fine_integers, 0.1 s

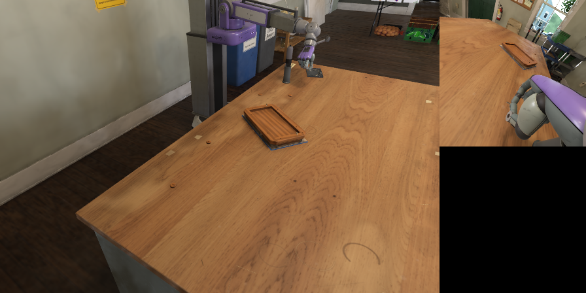R 721 -257 101, 24 -3 -97, -10 -100 1, 0, tips 18 43 102, 19 54 103, 7 32 70, -8 29 64, -17 31 57. Base. Camera 1205 -1810 698, -47 67 -58, 82 57 -2
72095,-25708,10131,30937,-1498,3726,0,1818,4327,10243,1948,5416,10300,691,3244,7003,-818,2861,6379,-1705,3076,5678,0,0,0

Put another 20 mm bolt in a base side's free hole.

72404,-30978,10116,30741,-2268,3697,0,1822,4683,9997,2056,5051,10112,686,3245,6992,-783,2890,6347,-1648,3072,5705,2,-2,0
